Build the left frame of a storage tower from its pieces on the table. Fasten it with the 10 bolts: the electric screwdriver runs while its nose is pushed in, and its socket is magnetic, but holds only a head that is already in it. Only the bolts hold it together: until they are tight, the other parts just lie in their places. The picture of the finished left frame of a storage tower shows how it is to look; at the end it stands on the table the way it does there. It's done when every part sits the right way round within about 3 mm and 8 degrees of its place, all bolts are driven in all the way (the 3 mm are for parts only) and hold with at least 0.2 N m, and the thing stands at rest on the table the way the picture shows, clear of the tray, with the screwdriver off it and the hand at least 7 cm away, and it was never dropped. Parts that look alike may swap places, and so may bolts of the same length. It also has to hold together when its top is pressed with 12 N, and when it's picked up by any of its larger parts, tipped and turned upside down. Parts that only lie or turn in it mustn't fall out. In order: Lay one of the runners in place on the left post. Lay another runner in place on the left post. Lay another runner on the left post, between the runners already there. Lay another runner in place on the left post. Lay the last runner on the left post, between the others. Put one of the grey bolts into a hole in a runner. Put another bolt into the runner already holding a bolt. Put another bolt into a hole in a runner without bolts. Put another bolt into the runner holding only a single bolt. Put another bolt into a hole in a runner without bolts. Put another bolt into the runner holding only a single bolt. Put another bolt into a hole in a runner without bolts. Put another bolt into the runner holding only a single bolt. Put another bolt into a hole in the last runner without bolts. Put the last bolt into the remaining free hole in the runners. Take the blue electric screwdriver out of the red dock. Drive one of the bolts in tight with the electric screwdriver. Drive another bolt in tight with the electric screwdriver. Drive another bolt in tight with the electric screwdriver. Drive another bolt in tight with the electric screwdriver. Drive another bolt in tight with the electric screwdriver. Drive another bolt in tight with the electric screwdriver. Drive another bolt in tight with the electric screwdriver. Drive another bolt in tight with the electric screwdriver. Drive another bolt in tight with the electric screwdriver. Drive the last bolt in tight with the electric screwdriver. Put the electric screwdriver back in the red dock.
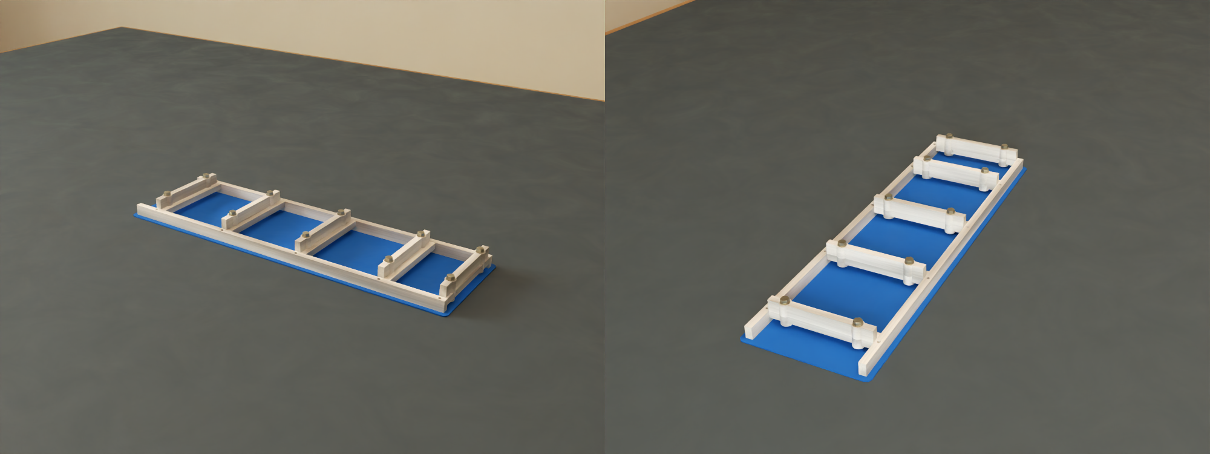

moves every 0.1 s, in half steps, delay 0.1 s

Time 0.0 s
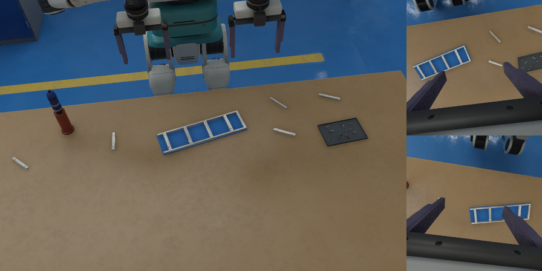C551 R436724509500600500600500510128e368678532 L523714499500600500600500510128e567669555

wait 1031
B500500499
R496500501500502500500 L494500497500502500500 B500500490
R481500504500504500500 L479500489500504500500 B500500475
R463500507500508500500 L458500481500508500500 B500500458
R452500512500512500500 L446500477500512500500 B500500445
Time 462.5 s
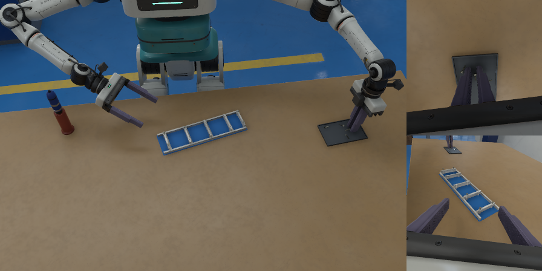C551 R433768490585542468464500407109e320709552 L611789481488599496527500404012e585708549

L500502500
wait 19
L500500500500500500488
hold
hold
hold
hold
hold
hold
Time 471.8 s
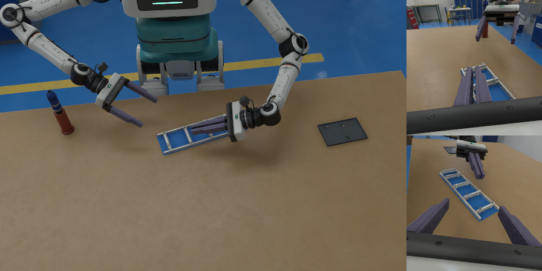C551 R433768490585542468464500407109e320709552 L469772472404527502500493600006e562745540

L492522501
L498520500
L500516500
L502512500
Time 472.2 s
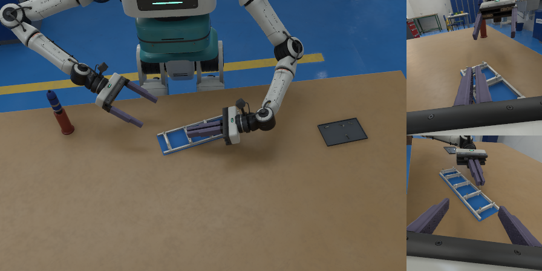C551 R433768490585542468464500407109e320709552 L466777472403524502502501600006e558748540

L502510500
L502508500
hold
L500502500
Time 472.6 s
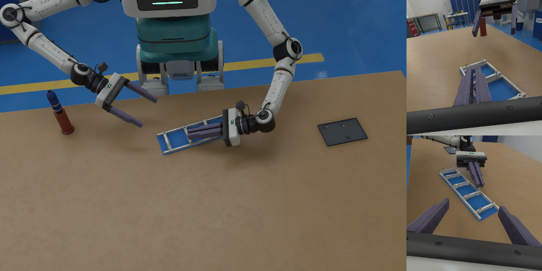C551 R433768490585542468464500407109e320709552 L466779472403525502502501600006e558748540

L500502500
L500502502
L502502502
hold
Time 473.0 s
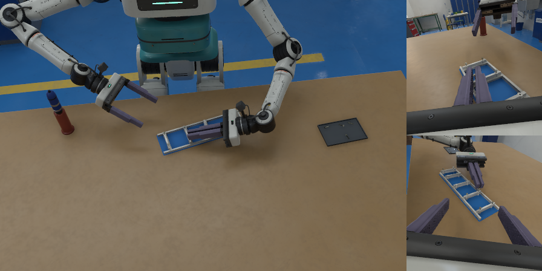C551 R433768490585542468464500407109e320709552 L466779473403525502502501600006e558749540

L500502500
L498502500
L496502500
hold
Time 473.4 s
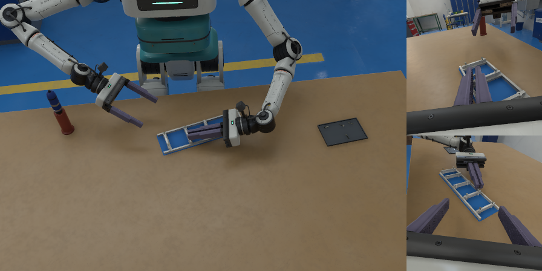C551 R433768490585542468464500407109e320709552 L466780473403525502502501600006e558749540

L500500500
L502500500
hold
hold
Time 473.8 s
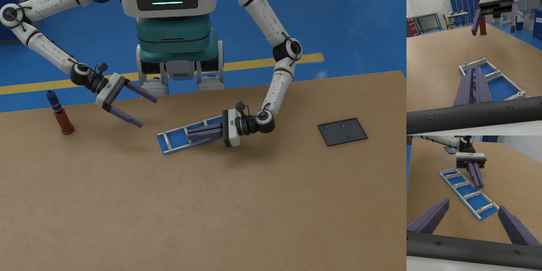C551 R433768490585542468464500407109e320709552 L466780473403525502502501600006e557749540

hold
hold
hold
hold
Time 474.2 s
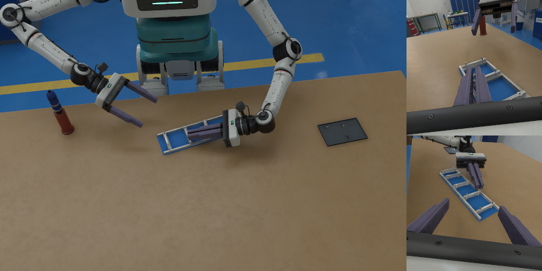C551 R433768490585542468464500407109e320709552 L466780473403525502502501600006e557749540

hold
hold
hold
hold
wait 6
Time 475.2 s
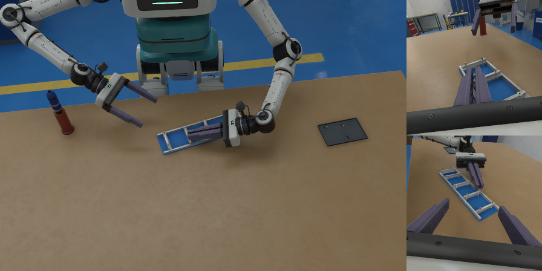C551 R433768490585542468464500407109e320709552 L466780473403525502502501600006e557749540

hold
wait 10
L500502500
L500504500
L500506500
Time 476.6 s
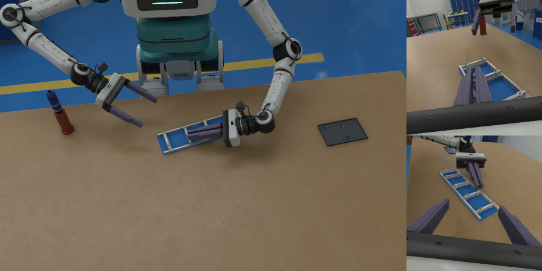C551 R433768490585542468464500407109e320709552 L466780473403525502502501600006e557749540

L500506498
L500506500
L500504500
L500504500
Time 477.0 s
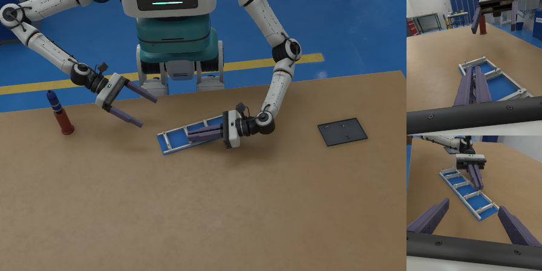C551 R433768490585542468464500407109e320709552 L466782473403525502502500600006e557749540

hold
L502502500
L500502502
L498502502
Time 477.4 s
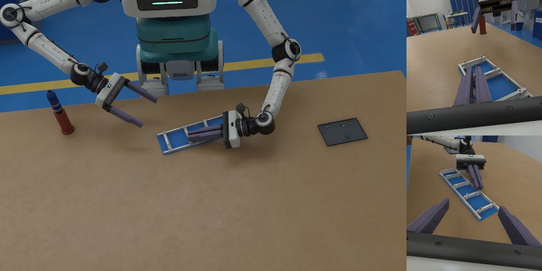C551 R433768490585542468464500407109e320709552 L466782473403524502502500600006e557749540

L498502500
L498502498
hold
L500502498
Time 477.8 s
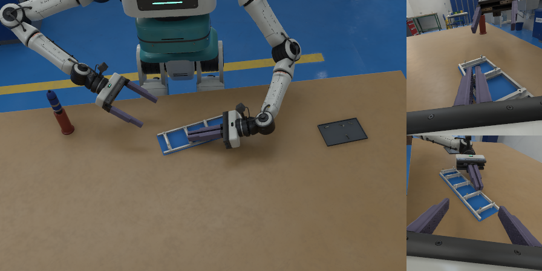C551 R433768490585542468464500407109e320709552 L466782473403524502502500600006e557749540

hold
hold
hold
hold
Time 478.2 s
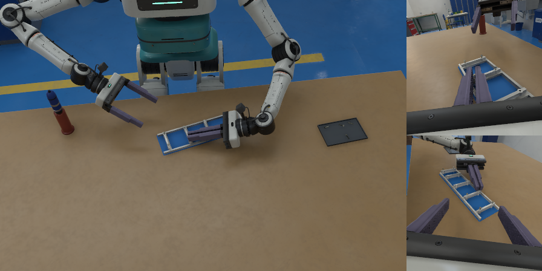C551 R433768490585542468464500407109e320709552 L466782473403524502502500600006e557749540

hold
hold
hold
hold
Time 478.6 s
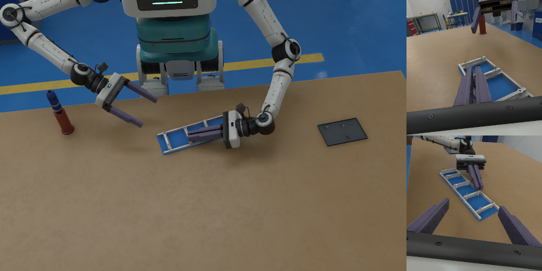C551 R433768490585542468464500407109e320709552 L466782473403524502502500600006e557749540

hold
hold
hold
hold
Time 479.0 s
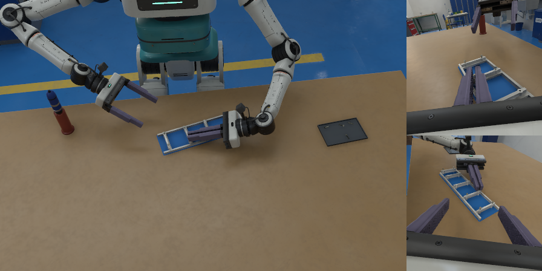C551 R433768490585542468464500407109e320709552 L466782473403524502502500600006e557749540

hold
hold
hold
hold
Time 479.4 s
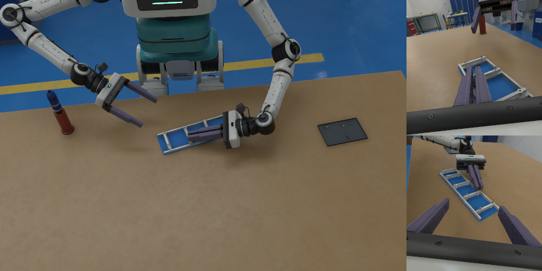C551 R433768490585542468464500407109e320709552 L466782473403524502502500600006e557749540

hold
hold
hold
hold
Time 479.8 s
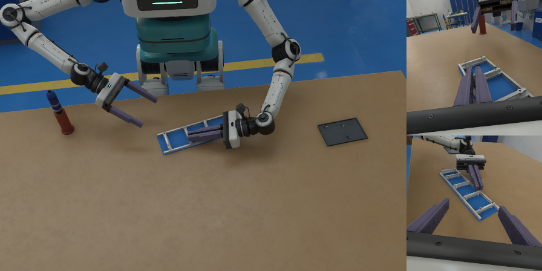C551 R433768490585542468464500407109e320709552 L466782473403524502502500600006e557749540

hold
hold
hold
hold
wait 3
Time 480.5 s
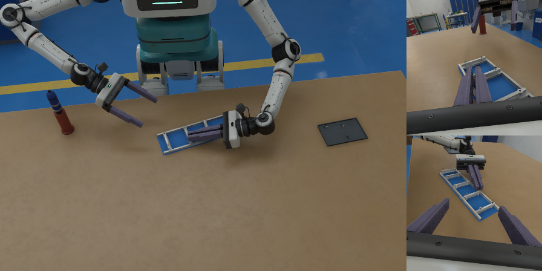C551 R433768490585542468464500407109e320709552 L466782473403524502502500600006e557749540

L500502500498500500515
L500502500498500500508
hold
hold
hold
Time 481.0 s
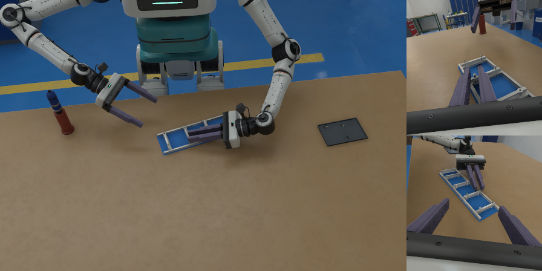C551 R433768490585542468464500407109e320709552 L466782473403524502502501600016e557749540

hold
hold
hold
hold
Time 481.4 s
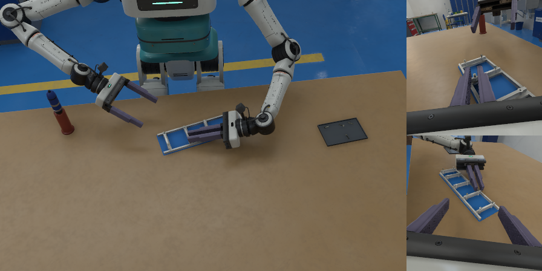C551 R433768490585542468464500407109e320709552 L466782473403524502502501600014e557749540

hold
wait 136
L504492500
L508484501
L512474500
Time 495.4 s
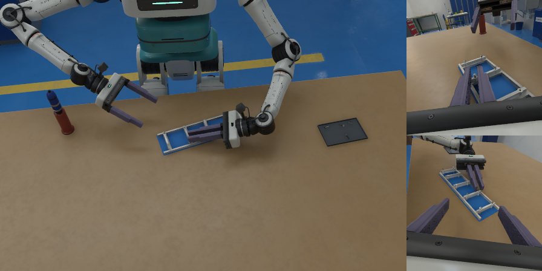C551 R433768490585542468464500407109e320709552 L466781473403524502502501600014e557749540

L518468498500500498500
L531476498495500493500
L547490498489502489500
L571500499482504482500
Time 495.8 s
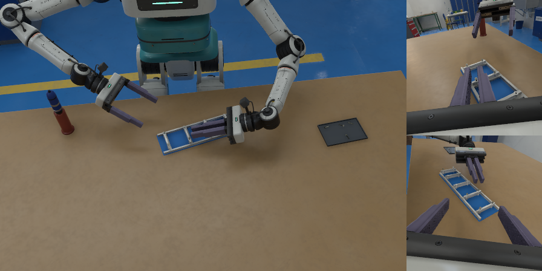C551 R433768490585542468464500407109e320709552 L471776472404527501502503600014e561746541

L591504499477506475500
L604504503475508471500
L610504508474508468500
L608504509476510469500
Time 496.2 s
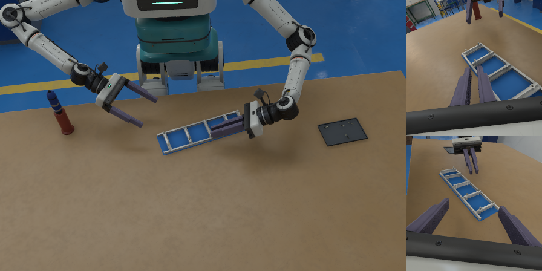C551 R433768490585542468464500407109e320709552 L490776472410543499508518598014e570738544

L606506509476512469500
L606508505476514467500
L608510506478516467500
L608510506480516467500
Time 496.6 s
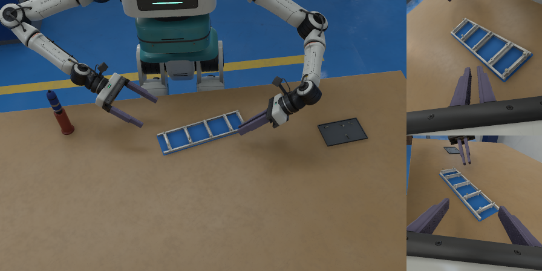C551 R433768490585542468464500407109e320709552 L517778474425566495525535590014e580726551

L608510506482516467500
L606508505482518466500
L604508505482520466500
L606506505484520466500
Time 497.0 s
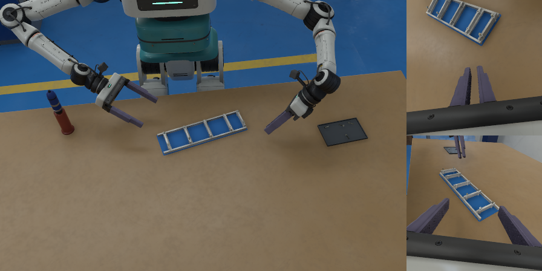C551 R433768490585542468464500407109e320709552 L541779475443582493546539580014e584719554

L608504504486520466500
L606504503486522466500
L606504503488522466500
L604504503490522467500
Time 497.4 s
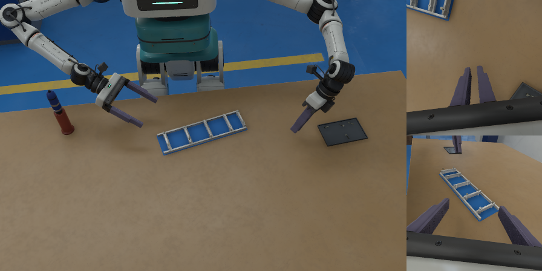C551 R433768490585542468464500407109e320709552 L562780475461592491564534568014e586715556

L602504503492522465500
L602502503494524465500
L602502503494524465500
L595506502496522467500
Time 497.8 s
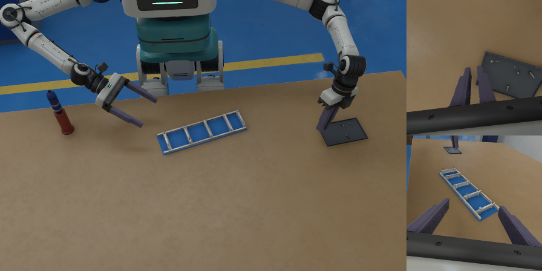C551 R433768490585542468464500407109e320709552 L585781476483598490582519553014e587712556

L583510500498518471500
L557516499499514480500
L532522502500508488500
L514526502499504492500
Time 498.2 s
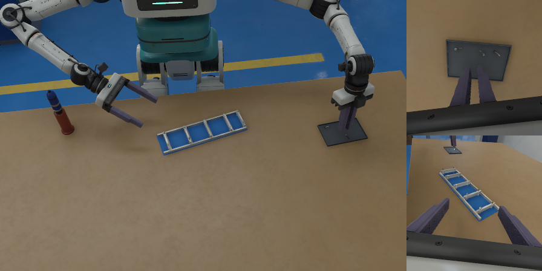C551 R433768490585542468464500407109e320709552 L602783476502599489591503540014e587712556

L504526500
L500520500
L500512500
L498506500
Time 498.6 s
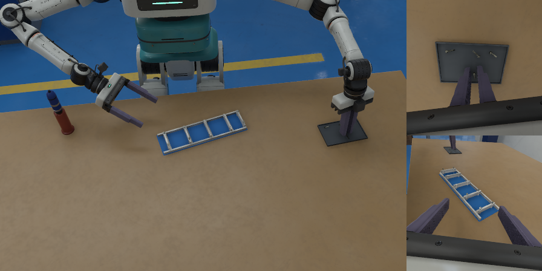C551 R433768490585542468464500407109e320709552 L604788476505599488592500538014e587713557

L498504500
hold
hold
L502500500
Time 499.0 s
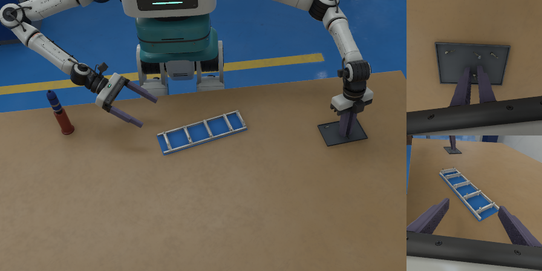C551 R433768490585542468464500407109e320709552 L604789476505599488592500539014e587713557

L502502500
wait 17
L500500500500500500486
hold
hold
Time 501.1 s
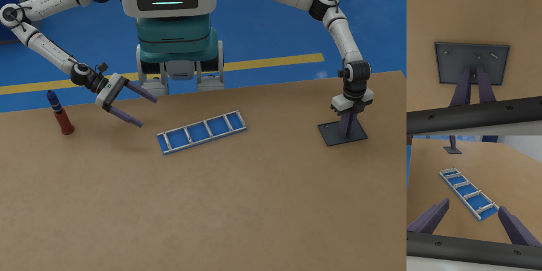C551 R433768490585542468464500407109e320709552 L604789476505599488592500539014e587713557

hold
hold
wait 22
L498492500
L498482500
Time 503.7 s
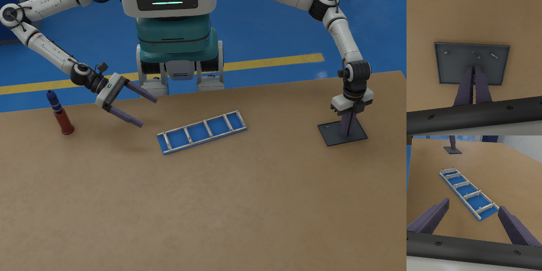C551 R433768490585542468464500407109e320709552 L604789476505599488592500539006e587713557

L496474500500498502500
L490472501499496506500
L471480504499490512500
L448488512496480520500
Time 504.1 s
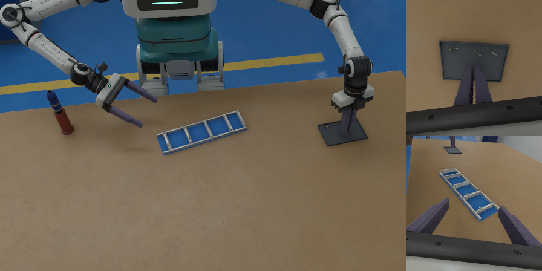C551 R433768490585542468464500407109e320709552 L602784476502599488591503541006e587711558

L423494519494472530500
L404494522495466538500
L392492523497464542500
L388490522498462544500
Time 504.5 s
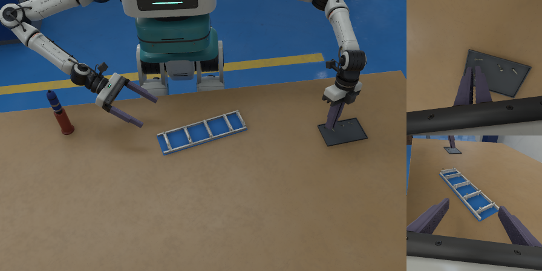C551 R433768490585542468464500407109e320709552 L584782480484597483577524560006e590705567

L391488521502462545500
L395486519504464545500
L397484517506466547500
L399484518510468548500
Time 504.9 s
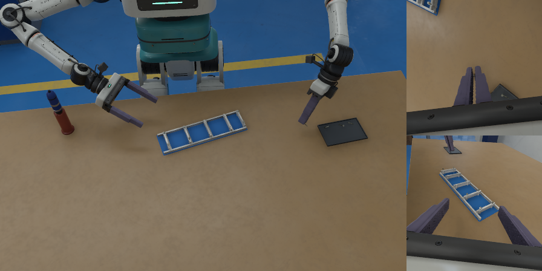C551 R433768490585542468464500407109e320709552 L564780484462590477550541576006e591698572

L399488518512468548500
L401488516514470548500
L405488516516472546500
L409488517518474547500
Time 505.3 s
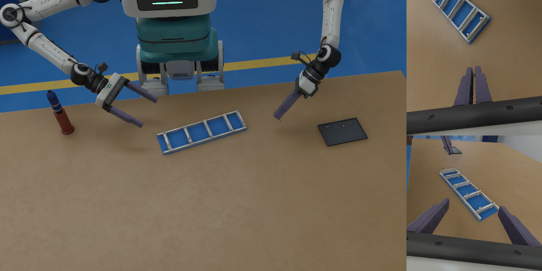C551 R433768490585542468464500407109e320709552 L541777489439574473515545588006e591694574

L407486517520476547500
L405486518522480549500
L405490518524482549500
L407494519524484547500
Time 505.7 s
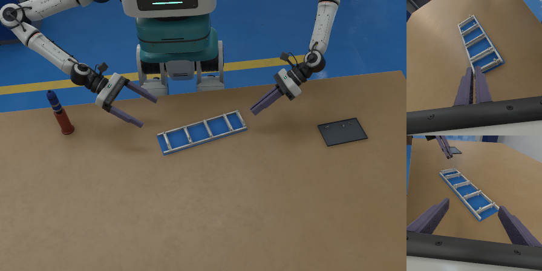C551 R433768490585542468464500407109e320709552 L520774493421554470484529594006e591697573

L415494518525488543500
L430494515522492537500
L450504512515494526500
L471514508510496515500
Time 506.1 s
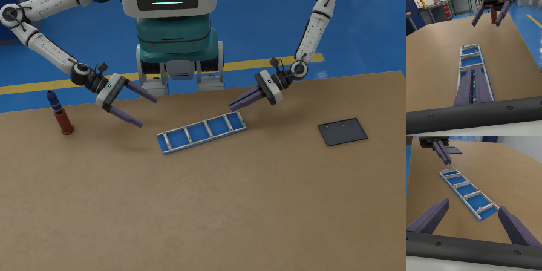C551 R433768490585542468464500407109e320709552 L502773497410531470469503595006e590707571

L488520502
L496522500e495516489
L498520500500500500500
L500514500
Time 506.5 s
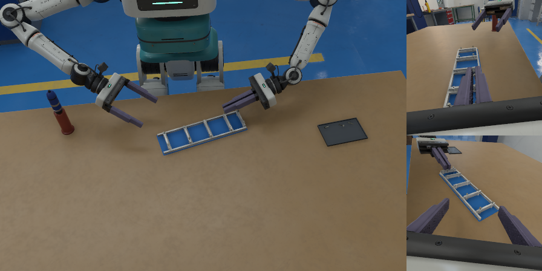C551 R433768490585542468464500407109e320709552 L498777498408526470468496595006e589713570

L502510500
hold
L500504500
L502504500
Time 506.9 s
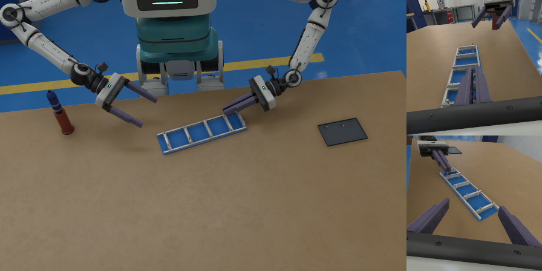C551 R433768490585542468464500407109e320709552 L498779498408526469467496594006e589714569

hold
hold
hold
L502502500
hold
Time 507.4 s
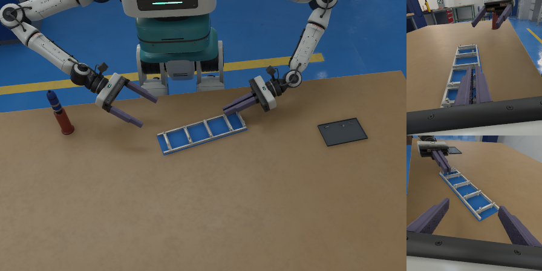C551 R433768490585542468464500407109e320709552 L498779498408526469467497594006e589714569

L500502502
L498502500
hold
L500502498
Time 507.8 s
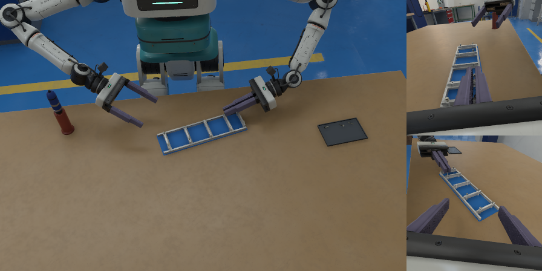C551 R433768490585542468464500407109e320709552 L498780498409526469467497594006e589715569

hold
hold
hold
hold
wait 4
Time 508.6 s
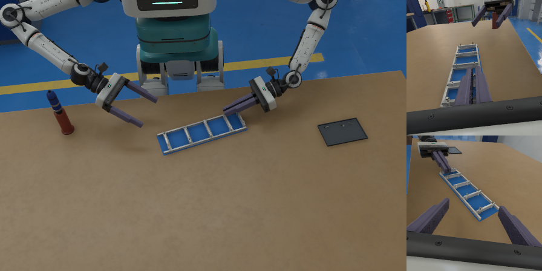C551 R433768490585542468464500407109e320709552 L498780498408526469467497594006e589715569

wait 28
L502502502
hold
L500506500
L500506498
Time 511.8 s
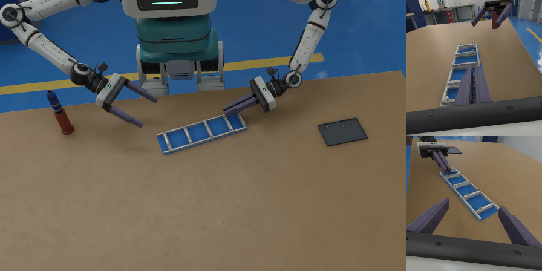C551 R433768490585542468464500407109e320709552 L498780498408526469467497594006e588715569

L500506500
L500506500
L498504498
L500502498
